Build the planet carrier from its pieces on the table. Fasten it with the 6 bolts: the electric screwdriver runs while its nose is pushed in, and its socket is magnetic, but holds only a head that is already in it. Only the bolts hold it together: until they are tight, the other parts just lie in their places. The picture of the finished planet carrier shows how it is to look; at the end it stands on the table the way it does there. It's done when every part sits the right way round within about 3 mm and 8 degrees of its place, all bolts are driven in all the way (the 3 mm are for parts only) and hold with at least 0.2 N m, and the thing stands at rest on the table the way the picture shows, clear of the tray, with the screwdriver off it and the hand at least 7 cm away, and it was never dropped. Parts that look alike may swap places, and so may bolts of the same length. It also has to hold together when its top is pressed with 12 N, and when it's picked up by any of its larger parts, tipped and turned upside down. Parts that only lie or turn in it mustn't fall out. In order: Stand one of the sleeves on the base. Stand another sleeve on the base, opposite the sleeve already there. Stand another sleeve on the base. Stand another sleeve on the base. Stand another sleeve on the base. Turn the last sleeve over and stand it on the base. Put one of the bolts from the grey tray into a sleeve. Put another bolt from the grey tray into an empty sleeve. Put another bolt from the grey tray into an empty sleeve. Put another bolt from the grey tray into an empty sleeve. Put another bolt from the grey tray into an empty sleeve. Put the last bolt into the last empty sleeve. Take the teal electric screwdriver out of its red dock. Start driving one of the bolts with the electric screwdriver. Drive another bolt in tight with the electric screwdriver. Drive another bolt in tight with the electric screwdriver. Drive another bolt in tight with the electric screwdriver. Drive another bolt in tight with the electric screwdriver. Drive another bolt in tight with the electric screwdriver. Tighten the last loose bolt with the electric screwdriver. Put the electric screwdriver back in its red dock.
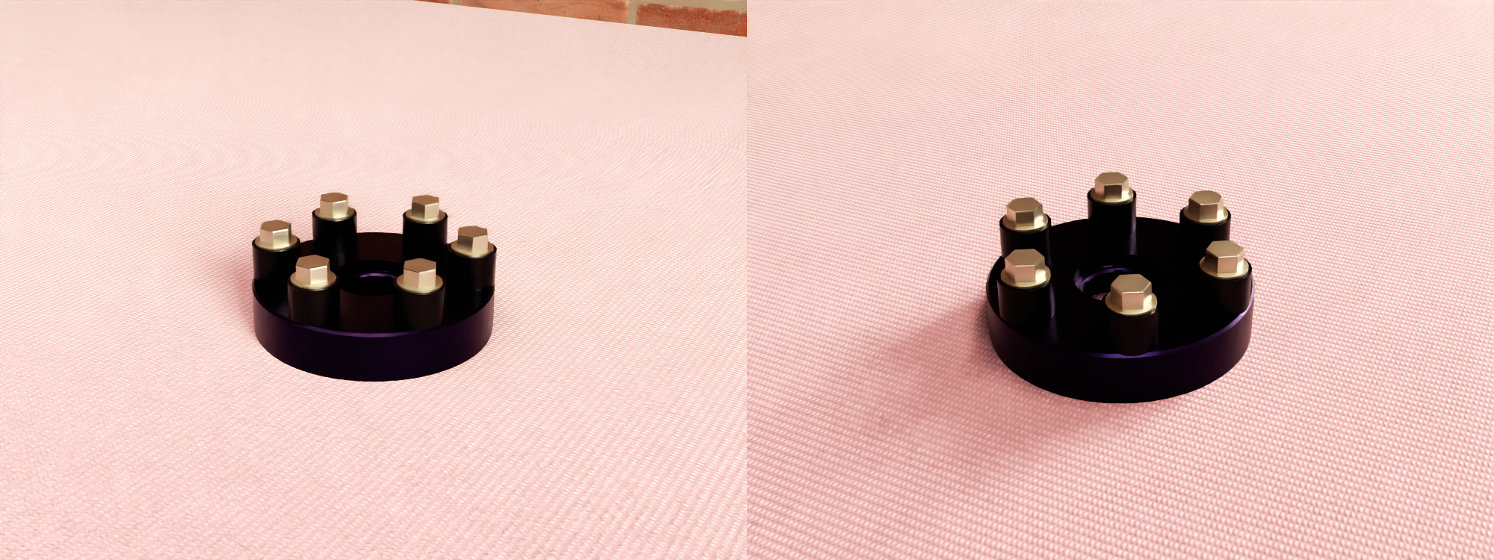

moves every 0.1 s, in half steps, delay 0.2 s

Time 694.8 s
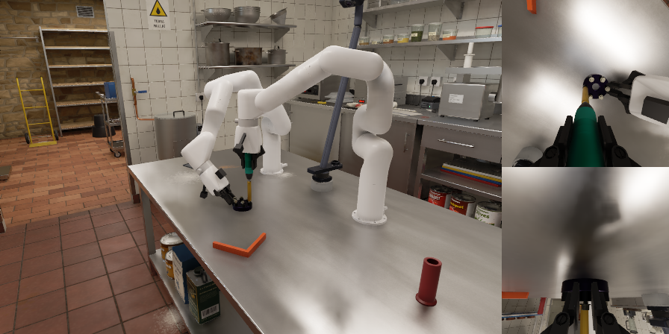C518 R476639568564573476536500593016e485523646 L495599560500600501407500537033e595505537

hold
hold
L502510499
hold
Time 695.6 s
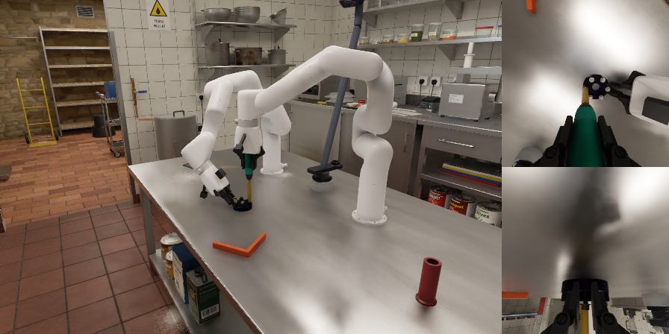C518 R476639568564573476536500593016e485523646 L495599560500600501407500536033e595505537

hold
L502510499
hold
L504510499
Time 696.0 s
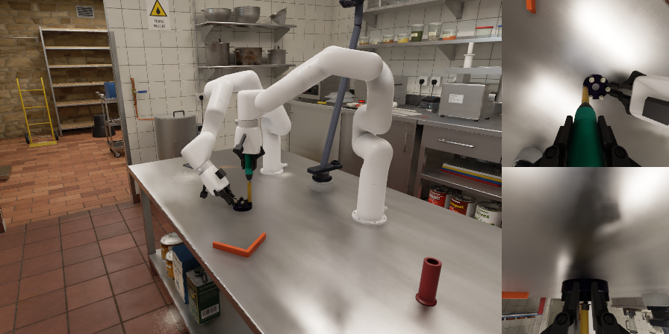C518 R476639568564573476536500593016e485523646 L495599560500600501407500537033e595505537

L504510499
hold
hold
L502510499
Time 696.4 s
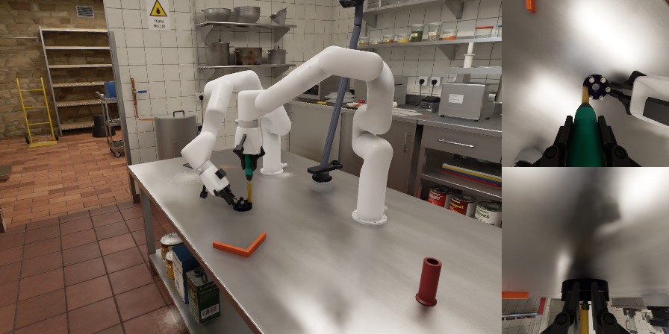C518 R476639568564573476536500593016e485523646 L496600560500600501407499537033e595505537

hold
L502510499
hold
L504510499
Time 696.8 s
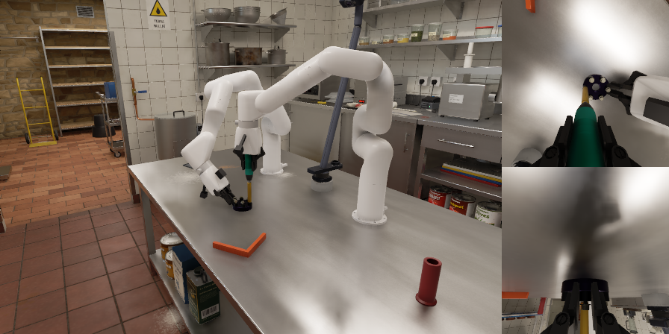C518 R476639568564573476536500593016e485523646 L496600560500600501407500537033e595505537

hold
hold
L502510499
hold
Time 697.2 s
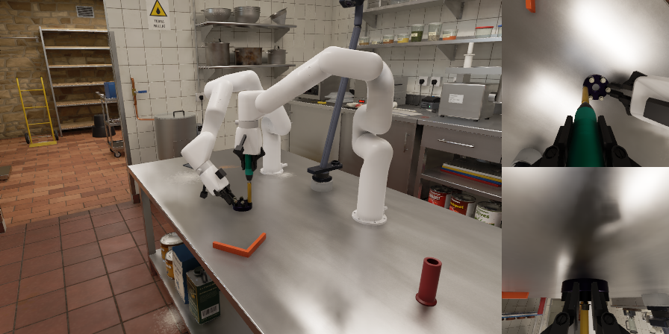C518 R476639568564573476536500593016e485523646 L496600560500600501407499536033e595505537

L502512499
hold
hold
hold
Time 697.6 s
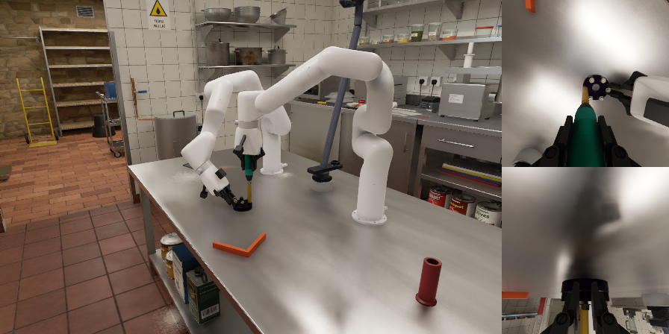C518 R476639568564573476536500593016e485523646 L495600560500600501407500536033e595506537

hold
hold
hold
hold
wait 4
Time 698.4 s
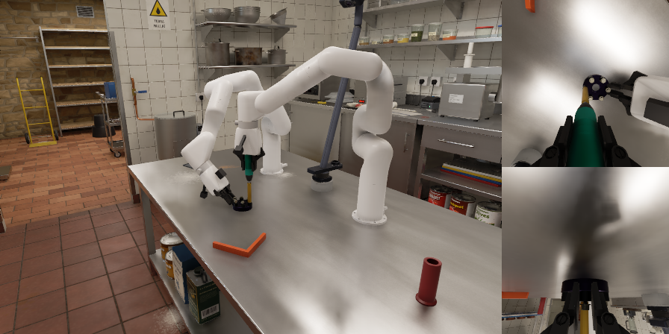C518 R476639568564573476536500593016e485523646 L495600560500600501407500537033e595506537

hold
hold
hold
hold
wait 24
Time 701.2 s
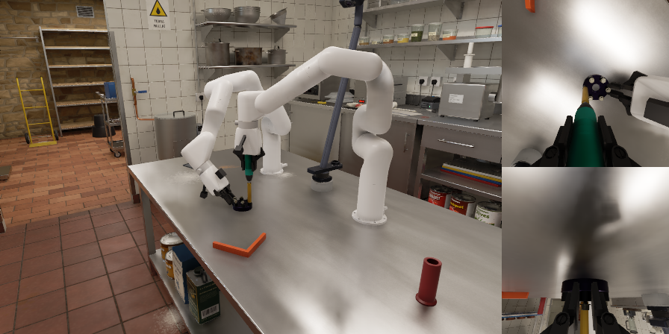C518 R476639568564573476536500593016e485523646 L495600560500600501407500537033e595506537

hold
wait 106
L502500499
L502486499
L501476498
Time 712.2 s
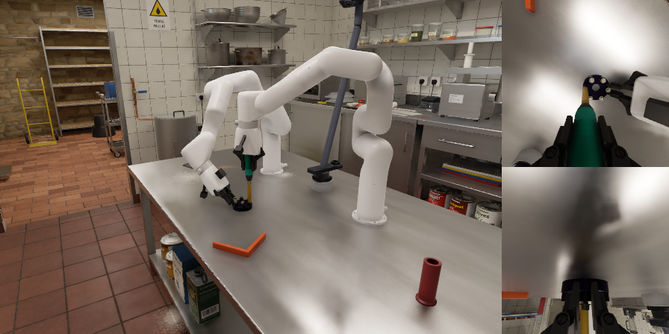C518 R476639568564573476536500593016e485523646 L495600560500600501407500537033e595506537

L498462499
L485460493499496498500
L472474487500494500500
L467486484500494500500
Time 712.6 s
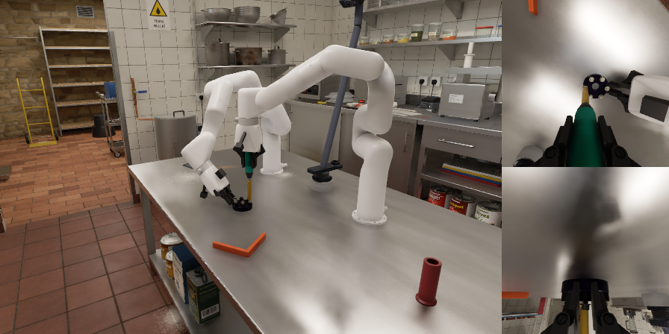C518 R476639568564573476536500593016e485523646 L495596560500600501407500537033e596505537

L472490489500496500500
L482492497
hold
hold
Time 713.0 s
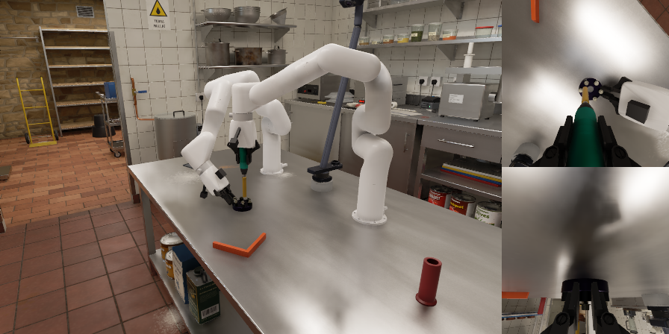C518 R476639568563573476536500593016e485523646 L490592557500600501406500533033e592506536

hold
hold
hold
hold
hold
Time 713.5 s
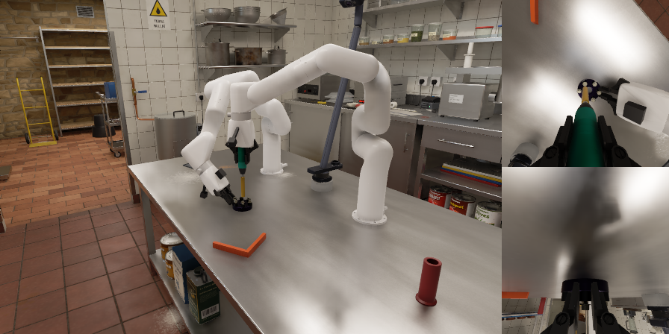C518 R476639568564573476536500593016e485523646 L489592557500600500406500533033e591506536

hold
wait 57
L501500498
L499504496500502500500
L498510491500506500500
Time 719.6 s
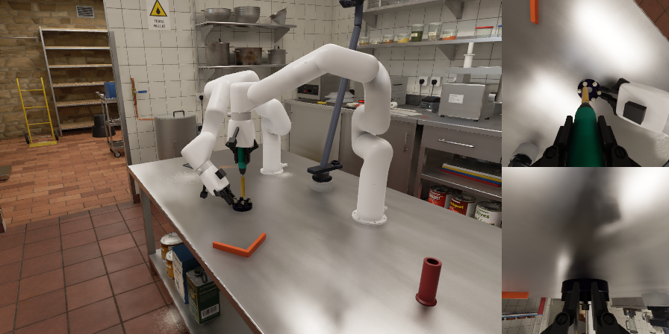C518 R476639568564573476536500593016e485523646 L489592557500600500406500533033e591506536

L498512491500508500500
L498512491500508500500
L497508495
L499506498
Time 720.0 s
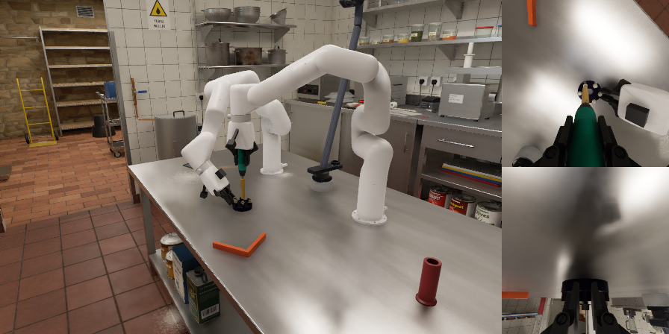C518 R476639568564573476536500593016e485523646 L489594556500600500407500536033e591506536

L500504500
hold
L500500500
hold
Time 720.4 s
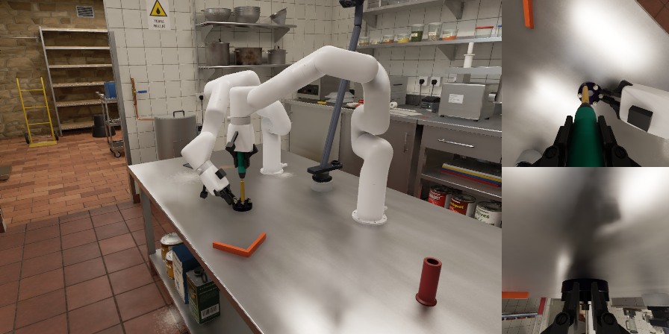C518 R476639568564573476536500593016e485523646 L489596555500600500407500538033e590507536

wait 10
L499498502
hold
hold
hold
